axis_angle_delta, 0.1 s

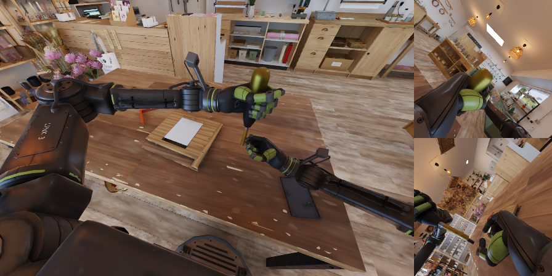R 422 -12 172, -37 91 16, 93 38 0, 5, tips 17 33 106, 18 62 108, 7 44 73, -10 41 65, -22 40 58. L 360 -44 373, -69 -72 8, -72 67 -17, 0, tips 37 -65 102, 20 -35 72, 5 -33 72, -9 -29 69, -21 -28 67. Base. Head 17 47. Camera 99 22 535, 65 20 -73, 29 -96 0

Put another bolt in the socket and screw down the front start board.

right position: 3.8 -0.3 -1.5; rotation: -0.78 -0.40 0.48 6.3; gripper: 0.5; thumb: 0.0 0.0 0.0; index: 0.0 -0.1 0.0; middle: 0.0 0.0 0.0; ring: 0.0 -0.1 0.1; little: 0.0 0.0 0.1
left position: 0.6 1.3 -0.6; rotation: 0.17 -0.38 0.91 1.1; gripper: 0.0; thumb: -0.3 -0.7 -0.4; index: 0.2 -0.8 -1.8; middle: -0.1 -1.1 -1.7; ring: -0.2 -1.3 -1.9; little: -0.1 -1.1 -2.0
base: 0.0 0.0 0.0
head: -0.1 0.0
